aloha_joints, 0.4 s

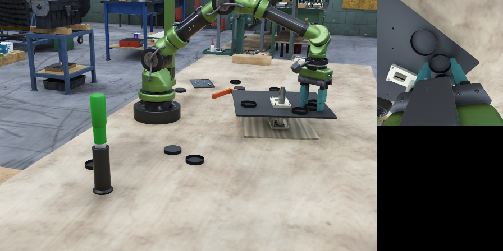R joints 6 45 12 69 -31 78 -77, 534 6 99, 0 0 -100, 87 -50 0, 51. Camera 563 -1418 504, -28 90 -33, 95 30 1
[0.108, 0.792, 0.207, 1.201, -0.541, 1.369, -1.338, 0.54]

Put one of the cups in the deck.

[0.111, 0.793, 0.206, 1.198, -0.542, 1.371, -1.342, 0.67]
